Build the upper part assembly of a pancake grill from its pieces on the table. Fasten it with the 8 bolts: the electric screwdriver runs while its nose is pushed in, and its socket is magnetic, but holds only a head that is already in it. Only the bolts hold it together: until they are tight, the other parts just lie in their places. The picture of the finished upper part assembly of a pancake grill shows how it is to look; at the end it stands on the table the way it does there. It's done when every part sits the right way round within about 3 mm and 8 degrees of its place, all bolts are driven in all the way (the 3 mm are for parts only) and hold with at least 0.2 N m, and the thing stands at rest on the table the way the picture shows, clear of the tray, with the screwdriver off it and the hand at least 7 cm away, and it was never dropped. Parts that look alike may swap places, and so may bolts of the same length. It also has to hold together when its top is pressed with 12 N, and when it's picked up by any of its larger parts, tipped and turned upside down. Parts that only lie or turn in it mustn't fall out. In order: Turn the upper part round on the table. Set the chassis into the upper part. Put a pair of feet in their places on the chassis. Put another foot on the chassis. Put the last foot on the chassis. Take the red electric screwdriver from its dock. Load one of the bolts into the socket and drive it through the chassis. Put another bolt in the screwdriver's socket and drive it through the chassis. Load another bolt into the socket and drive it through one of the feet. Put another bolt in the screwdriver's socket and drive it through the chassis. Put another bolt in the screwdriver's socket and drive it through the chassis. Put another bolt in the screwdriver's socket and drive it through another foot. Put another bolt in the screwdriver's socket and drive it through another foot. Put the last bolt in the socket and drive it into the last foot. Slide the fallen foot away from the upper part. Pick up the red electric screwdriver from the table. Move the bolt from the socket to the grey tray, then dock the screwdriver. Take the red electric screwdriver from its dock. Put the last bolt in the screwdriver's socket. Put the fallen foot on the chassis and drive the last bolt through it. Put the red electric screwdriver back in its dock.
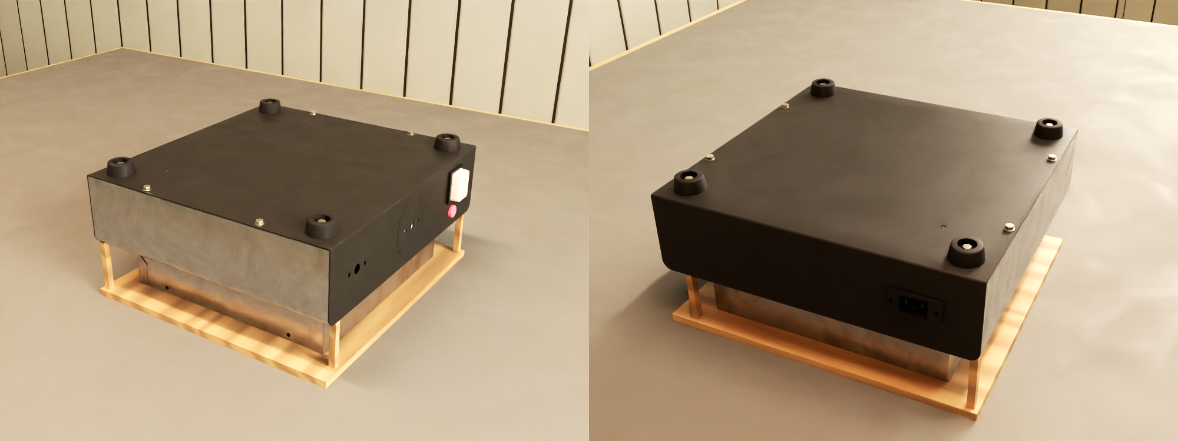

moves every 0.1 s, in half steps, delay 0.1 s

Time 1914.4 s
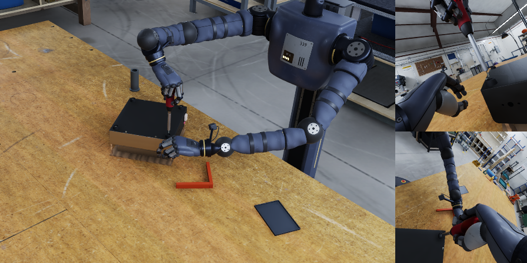C533 R490721632495600504581506442022t515529624i524565625m507566625r490543556l478542551e499691711 L486765611425565509565572524009t515465624i523441625m506441625r490460566l479461559e615739621

hold
hold
hold
R502498501
R501502502
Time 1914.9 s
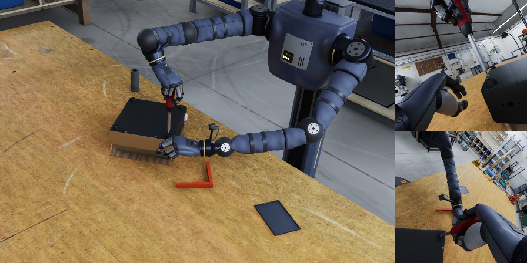C533 R490721632495600504581506442022t515529624i523565625m506566625r490543556l478542551e499691711 L486765611425565509565572524009t515465624i523441625m506441625r490460566l479461559e615739621

R501504502
R502504501
R502504501
R502504501
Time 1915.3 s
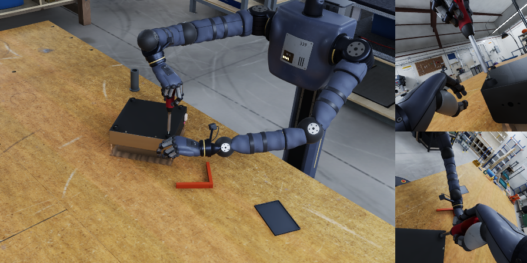C533 R490722632495600504581506442022t515529624i523565625m506566625r490543556l478542551e499692711 L486765611425565509565572524009t515465624i523441625m506441625r490460566l479461559e615739621

R502502501
R502500501
hold
hold
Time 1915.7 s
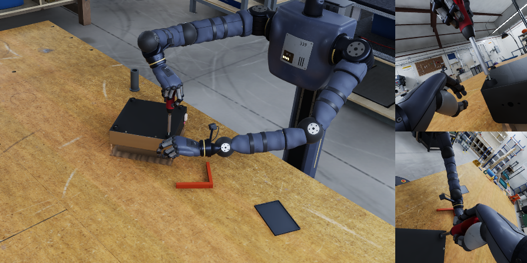C533 R490723632495600504581506442022t515529624i523565625m506566625r490543556l478542551e499692711 L486765611425565509565572524009t515465624i523441625m506441625r490460566l479461559e615739621

hold
hold
hold
hold
R502498501
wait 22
Ri498490497
hold
hold
hold
hold
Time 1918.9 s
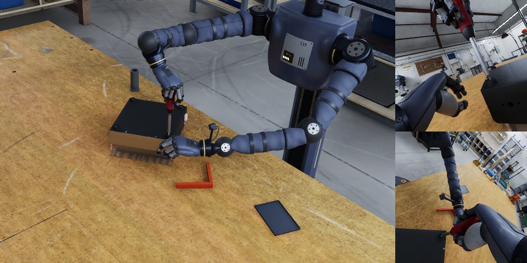C533 R490723632495600504581506442022t515529624i523565625m506566625r490543556l478542551e499693711 L486765611425565509565572524009t515465624i523441625m506441625r490460566l479461559e615739621

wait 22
R500498500
R498498499
hold
hold
hold
hold
hold
hold
hold
hold
hold
hold
hold
Rt501519494
hold
hold
hold
hold
